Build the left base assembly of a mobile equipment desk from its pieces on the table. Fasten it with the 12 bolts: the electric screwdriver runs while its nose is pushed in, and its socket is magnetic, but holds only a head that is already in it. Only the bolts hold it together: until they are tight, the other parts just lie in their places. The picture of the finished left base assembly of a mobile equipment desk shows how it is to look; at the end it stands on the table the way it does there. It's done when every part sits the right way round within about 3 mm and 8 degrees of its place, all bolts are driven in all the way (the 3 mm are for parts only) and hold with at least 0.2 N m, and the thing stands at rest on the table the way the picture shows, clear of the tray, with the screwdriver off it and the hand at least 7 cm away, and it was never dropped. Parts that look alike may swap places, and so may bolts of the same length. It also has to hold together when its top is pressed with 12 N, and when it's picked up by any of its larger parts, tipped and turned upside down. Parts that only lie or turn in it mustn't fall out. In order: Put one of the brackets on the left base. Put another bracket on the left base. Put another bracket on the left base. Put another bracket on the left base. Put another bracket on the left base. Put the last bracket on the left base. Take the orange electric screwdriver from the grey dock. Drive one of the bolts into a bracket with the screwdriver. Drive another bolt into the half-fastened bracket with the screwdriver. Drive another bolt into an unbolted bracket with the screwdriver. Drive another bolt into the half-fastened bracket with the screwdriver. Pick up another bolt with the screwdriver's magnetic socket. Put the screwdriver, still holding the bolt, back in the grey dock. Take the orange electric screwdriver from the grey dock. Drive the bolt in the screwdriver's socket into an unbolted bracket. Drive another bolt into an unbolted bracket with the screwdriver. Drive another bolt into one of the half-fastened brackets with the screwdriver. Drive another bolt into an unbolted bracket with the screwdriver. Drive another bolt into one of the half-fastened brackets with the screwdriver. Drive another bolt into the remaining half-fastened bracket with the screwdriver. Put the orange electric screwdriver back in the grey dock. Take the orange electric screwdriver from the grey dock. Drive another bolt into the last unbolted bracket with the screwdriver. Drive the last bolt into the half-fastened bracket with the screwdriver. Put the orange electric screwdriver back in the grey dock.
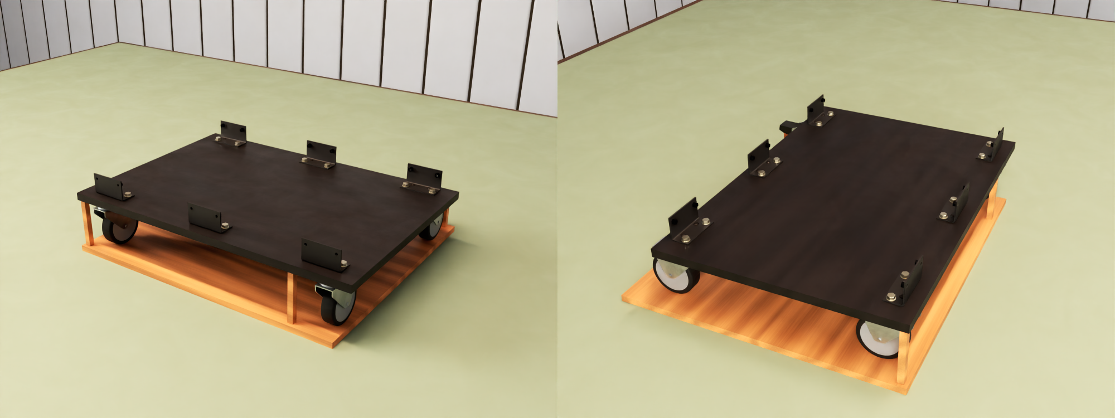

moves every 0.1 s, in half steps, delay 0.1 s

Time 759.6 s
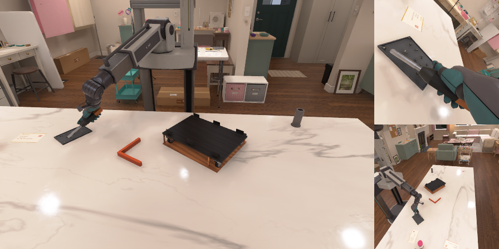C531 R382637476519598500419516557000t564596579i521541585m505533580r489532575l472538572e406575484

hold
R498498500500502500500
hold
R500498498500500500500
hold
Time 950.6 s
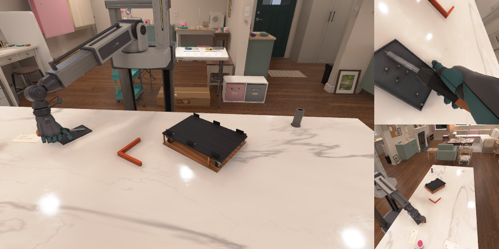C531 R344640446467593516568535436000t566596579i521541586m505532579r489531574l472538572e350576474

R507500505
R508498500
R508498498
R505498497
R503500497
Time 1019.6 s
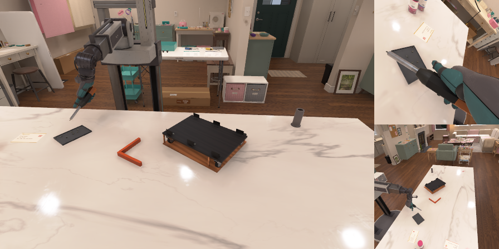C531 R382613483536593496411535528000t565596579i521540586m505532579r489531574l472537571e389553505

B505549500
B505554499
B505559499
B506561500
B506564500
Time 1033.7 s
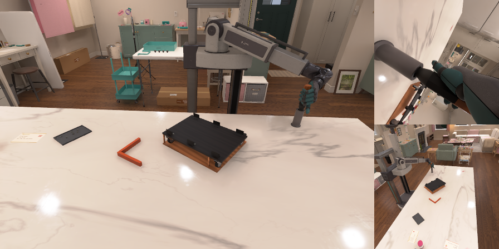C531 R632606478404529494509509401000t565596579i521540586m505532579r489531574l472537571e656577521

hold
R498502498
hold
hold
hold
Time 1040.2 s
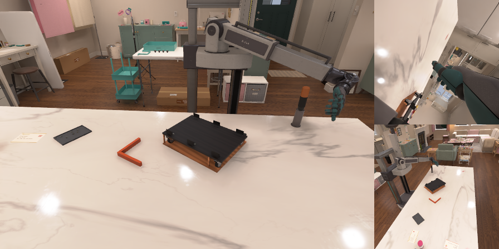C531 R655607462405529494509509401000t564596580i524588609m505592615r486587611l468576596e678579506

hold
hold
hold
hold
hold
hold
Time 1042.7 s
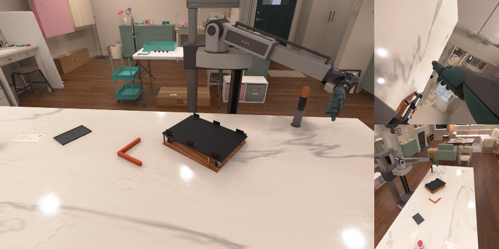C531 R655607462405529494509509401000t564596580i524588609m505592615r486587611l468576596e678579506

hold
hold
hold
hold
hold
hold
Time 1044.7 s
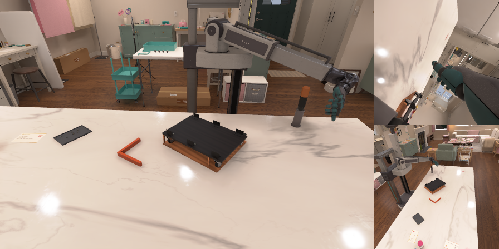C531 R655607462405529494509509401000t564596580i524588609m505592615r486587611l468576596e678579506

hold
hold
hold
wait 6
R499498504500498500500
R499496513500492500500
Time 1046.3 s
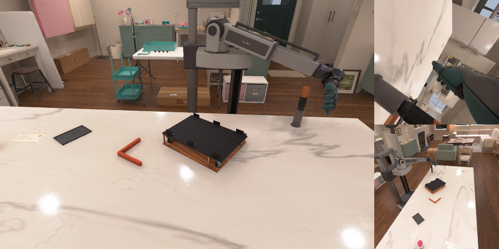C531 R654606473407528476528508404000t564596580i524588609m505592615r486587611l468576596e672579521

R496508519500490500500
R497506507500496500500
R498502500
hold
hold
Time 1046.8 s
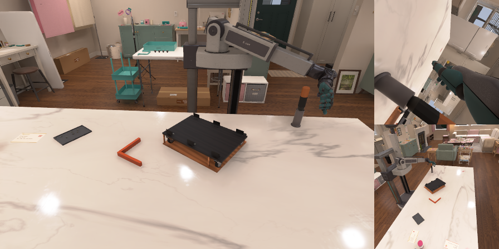C531 R654608476409527469534508406000t564596580i524588609m505592615r486587611l468576596e667580528

hold
hold
hold
hold
hold
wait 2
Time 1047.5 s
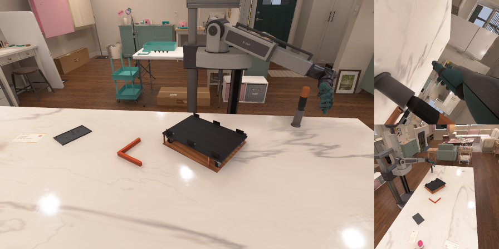C531 R654608476409528469534508406000t564596580i524588609m505592615r486587611l468576596e667580528

hold
hold
hold
hold
hold
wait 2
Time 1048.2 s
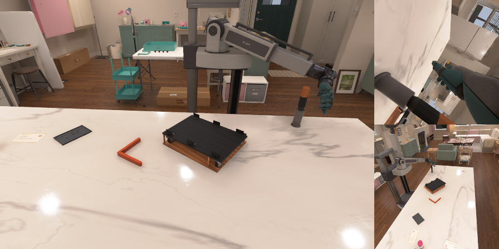C531 R654608476409528469534508406000t564596580i524588609m505592615r486587611l468576596e667580528

hold
hold
R492500500
R482500502500498500500
R469498509500496500500
R458496516500494500500
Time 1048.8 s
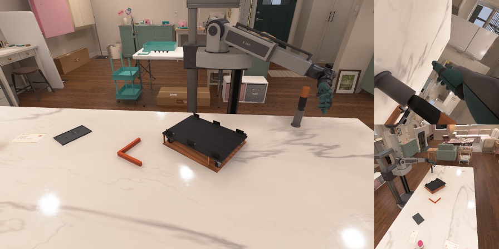C531 R653608477409527469535508407000t564596580i524588609m505592615r486587611l468576596e666580529

R452496515500494500500
R450496514500494500500
R453498511
R461500509
R471500507
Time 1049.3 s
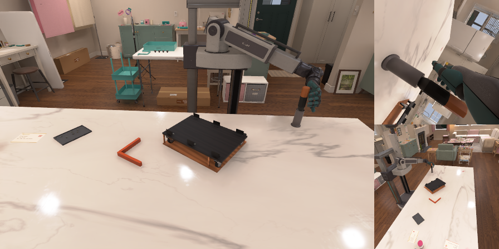C531 R641607481411527464539508408000t564596580i524588609m505592615r486587611l468576596e652579535

R479500505
R484500504
R490500502
hold
R498500498
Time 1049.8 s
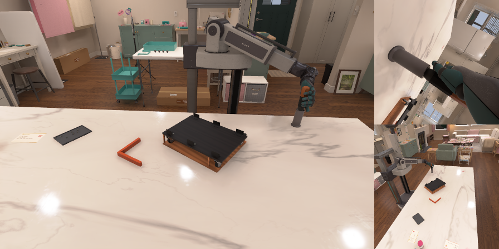C531 R635607482411527464539508408000t564596580i524588609m505592615r486587611l467576596e647579537

hold
hold
hold
Ri499493500m500492500r500493499l501494500
Ri499484498m500483497r501484497l502487498
Ri499485497m500483497r501484496l502487497
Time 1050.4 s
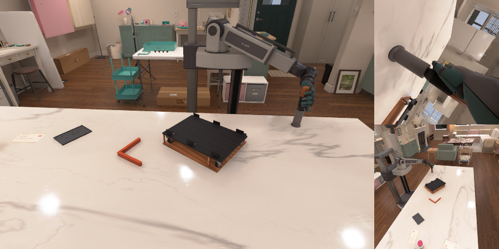C531 R635607482411527464539508408000t564596580i523587609m505591616r486585611l468575596e647579537

Ri499486495m500484495r501485495l499502500
Ri499487494m500485493r501486494
Ri500501500m500486492r501487493
Ri501503502m500487491r501488492
Rm500488490r501489491
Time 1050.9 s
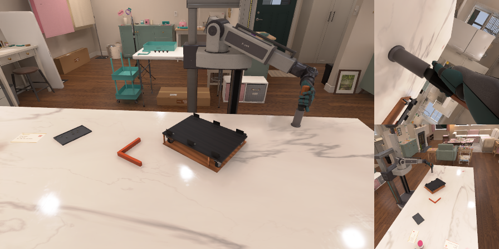C531 R635607482411527464539508408000t564596580i522570605m505562606r488558602l467572596e647579536

Rm500487489r500488490
Ri500497499m500499500r499499499l501497499
Rt499500500m500499499r500499499l501496499
Rt498501500i499495498m500498498r500499498l501496499
Rt496502500i499494497m500497497r500498497l501495499
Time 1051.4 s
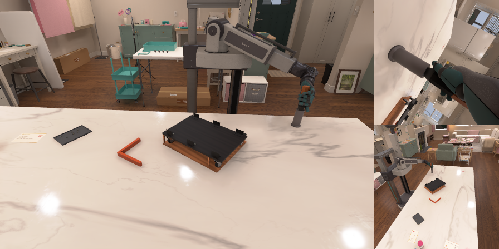C531 R635607482411527465539508408000t564596580i523570606m505555601r489551595l468570595e647579536

Rt495502499i499493496m500496496r500497497l501495499
Ri500493496m500496495r500497496l501495498
Rt496502499i500494496l501495498
Rt496502499i500495497m500496495r500497496
Ri500495497m500497495r500497496
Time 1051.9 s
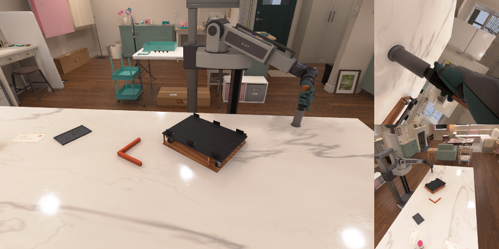C531 R635607482411528465539508408000t559598578i522563602m505551597r489547591l470563593e647579536

Ri500495497m500497495l500498499
Rt499500500i500496497m500497495r500498496l500498499
Ri500496496m500497495r500498496l500498499
Ri500496496m500497495r500498496l500498499
Rm500497495r500498496l500498499
Rt503499501i500496496m500497495r500498496l500498499
Rt506497502r500498496l500498499
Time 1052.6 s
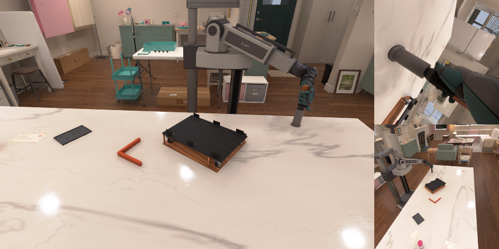C531 R635607482410527465539508408000t556600578i522559599m505547591r489543585l470558590e647579536

Rt508496502i500496496m500497495r500498496
R500498500502498500500r500498496l501498499
R499500496504498501500l501498499
R496500493506498501500i499496496m500497495r500498496
R496502491509498502500l500498499
R496502491509498502500i500496496l500498499
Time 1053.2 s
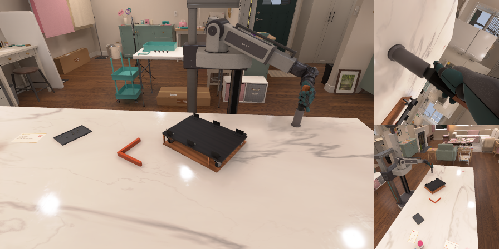C531 R635607481410528465539511408000t561598578i522557597m505546590r489541583l471555589e647578535

R496502493509498502500m500498495r500498496
R496500493507498503500i500496496m500498495l500498499
R496498493504498501500i500496496m500498495r500498496l500498499
R497494497
R498484498i500496496m500498495r500498496l500498498
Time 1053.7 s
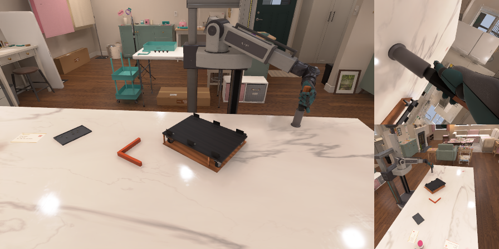C531 R635607479410528466540516410000t561598578i522555596m505544588r489539582l471552587e646577533

R498476498m500498495
R498468498i500496496m500498495r500499496l501498498
R498458498i501497496m500498495r500499495
R498448498i501497496m500498495l501498498
R499440496i501497496m500498495
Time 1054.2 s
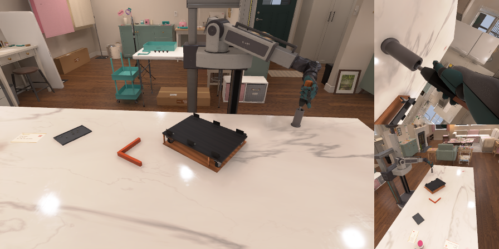C531 R634599479410528465540516410000t563597578i521553594m505542587r489538581l472549585e646571533

R497438497i501497496m500498495r500499496l500498498
R498438498i500497496m500498495r500499496
R498444498i500497496m500498495l500498498
R498456498i500497496m500498495r500499496
R498472498i500497496m500498495r500499496l500498498
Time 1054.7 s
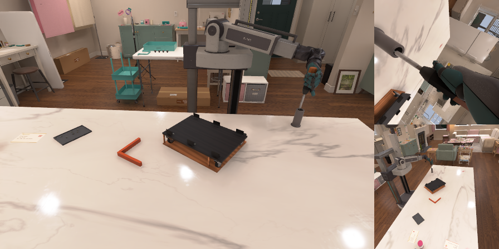C531 R634584479410528465540516410000t563597578i522550591m505540585r489537579l472547582e645558533

R497482497i500497496m500498495
Rm500498495r500499496l500499498
Ri500497496m500498494r500499496l500499498
Rl500499498
Ri500497496r500499496l500499498
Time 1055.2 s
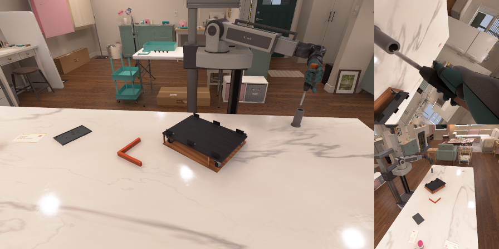C531 R634581479410528465540516410000t563597578i522548590m505539583r489536578l472545579e645554533

Ri500497495l500499498
Rm500499494r500499496
Rr500499495l500499498
Rm500499494
Rl500499498
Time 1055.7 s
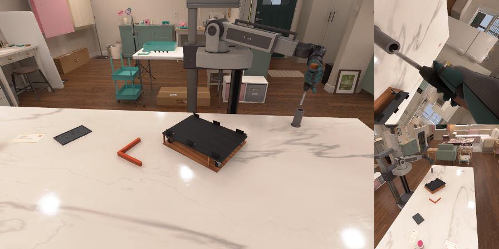C531 R634581479410528465540516410000t563597578i522547589m505538583r489535577l472543577e645555533

R498498498502500498500i500497495m500499494r500499495l500499498
hold
Rl500499498
Rm500499494
Rl500499498
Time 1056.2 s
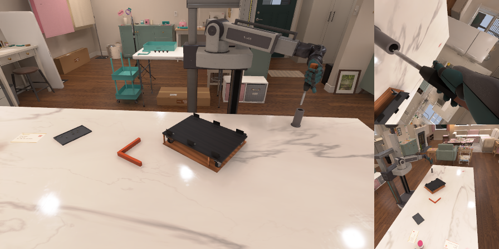C531 R634581479410528465540516410000t563597578i522546589m505537582r489534577l472542574e645554533

hold
hold
Rm500499494l501499498
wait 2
Rr500499495l500499498
hold
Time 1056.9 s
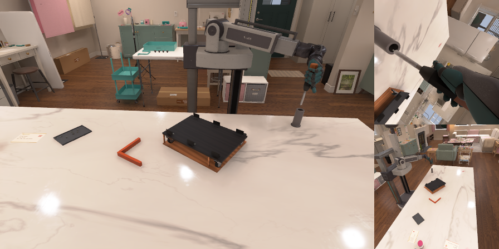C531 R634581479410528465540516410000t563597578i521546589m506537582r489534577l472541573e645554533

hold
Ri500497495
hold
Rm500499494
hold
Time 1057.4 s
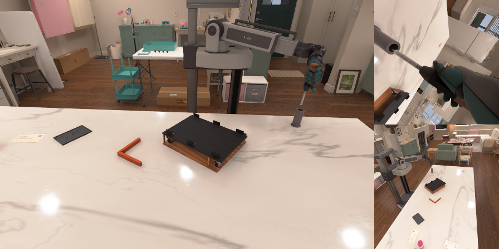C531 R634581479410528465540516410000t563597578i521545588m506537581r489534576l472541573e645554533

hold
Rr499499495
hold
hold
hold
Rr500499495
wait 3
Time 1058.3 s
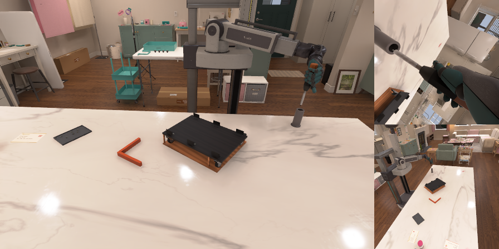C531 R634581479410528465540516410000t563597578i521545588m506536581r489533576l472541573e645554533

Rr500499494
hold
Rl500499498
Rm500499494
hold
hold
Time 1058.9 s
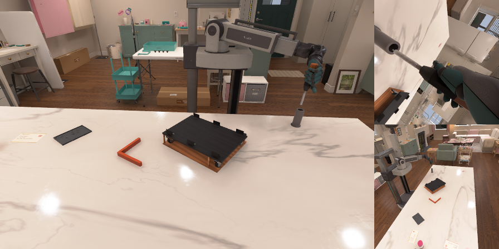C531 R634581479410528465540516410000t563597578i521545588m506536581r489533576l472540572e645554533

hold
hold
hold
hold
hold
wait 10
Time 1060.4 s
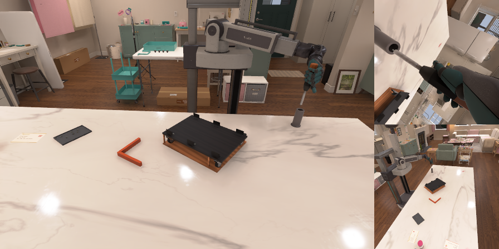C531 R634581479410528465540516410000t563597578i521545588m506536581r489533575l472540572e645554533

hold
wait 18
Rm499499494
hold
hold
hold
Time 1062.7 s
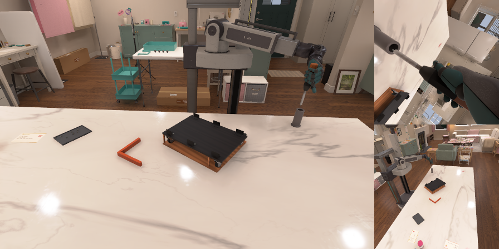C531 R634581479410528465540516410000t563597578i521545588m505535581r489533575l472540572e645554533

Rm500499493
hold
hold
Ri500498495
hold
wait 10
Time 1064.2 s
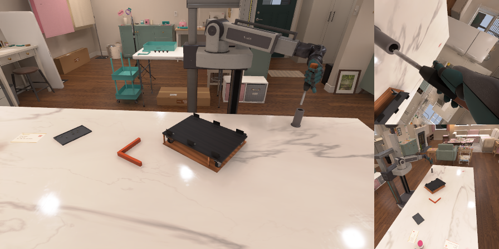C531 R634581479410528465540516410000t563597578i521544588m505535580r489532575l472540572e645554533

hold
hold
hold
hold
hold
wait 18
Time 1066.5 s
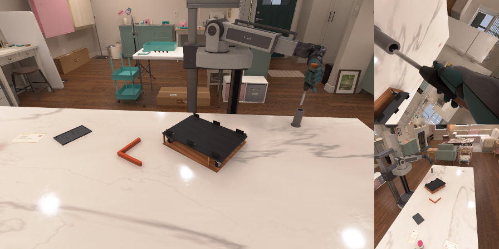C531 R634581479410528465540516410000t563597578i521544588m505535580r489532575l472540572e645554533

hold
hold
hold
hold
hold
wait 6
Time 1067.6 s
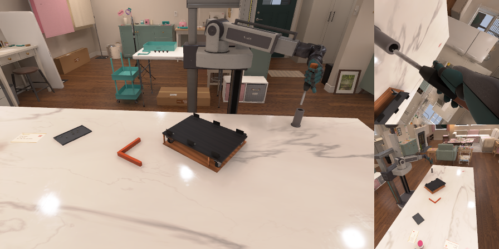C531 R634581479410528465540516410000t563597578i521544588m505535580r489532575l472540572e645554533

hold
hold
hold
hold
hold
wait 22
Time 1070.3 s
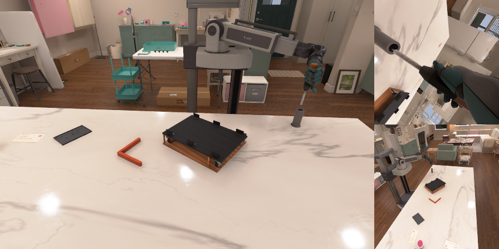C531 R634581479410528465540516410000t563597578i521544588m505535580r489532575l472540572e645554533

hold
hold
hold
hold
hold
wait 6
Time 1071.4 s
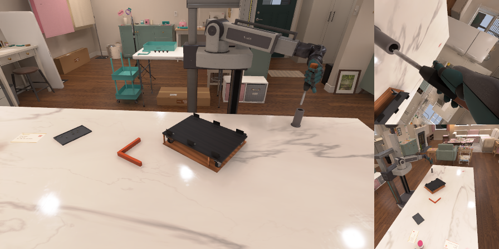C531 R634581479410528465540516410000t563597578i521544588m505535580r489532575l472540572e645554533

hold
hold
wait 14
Ri500498495
R492496492
R481492482
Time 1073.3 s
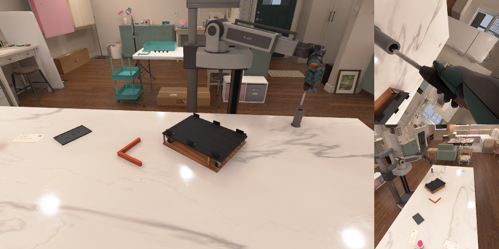C531 R634581479410528465540516410000t563597578i521544588m505535580r489532575l472540572e645554533

R462490468
R440488454500498498500
R424486444l500499498
R416486439
R412486438500498498500
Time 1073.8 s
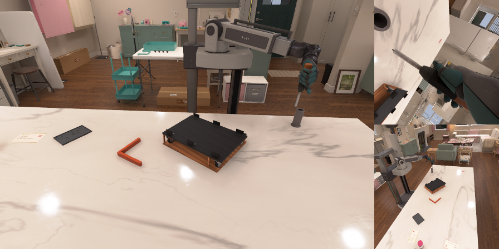C531 R620578467411528465540516410000t563597578i521544588m505535580r489532575l472540572e634552526

R412490438
R412494436
R413498434500496500500
R415500433i500498495
R419502434
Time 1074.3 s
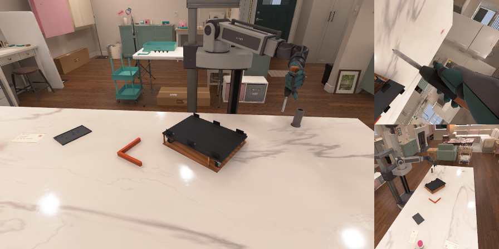C531 R597577450411528464541516410000t563597578i521544588m505535580r489532575l472540572e615551513

R419504432498498498500
R415504433
R412504436
R414502438500496498500
R416502439
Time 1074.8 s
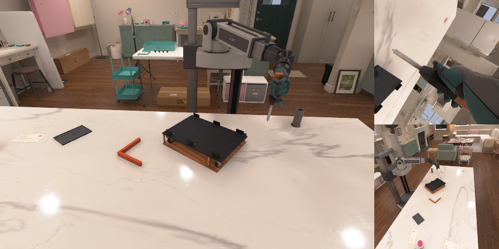C531 R574578433411528463542515410000t563597578i521544587m505535580r489532575l472540572e596552499

R415504441
R415506441
R410504436
R412504436500498498500
R418504437500496498500
